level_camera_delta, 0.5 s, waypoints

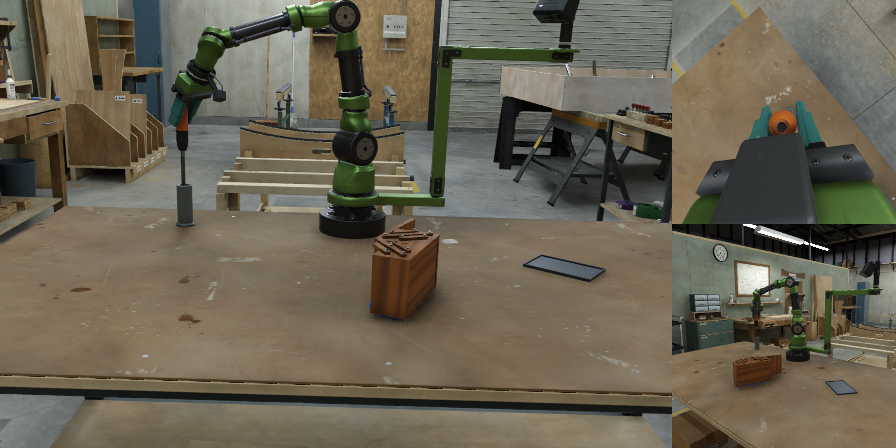R -382 200 1699, -44 85 29, 51 -3 86, 34. Camera 473, 1 26 97, 100 -3 0

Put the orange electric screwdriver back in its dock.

R500566501500500500466
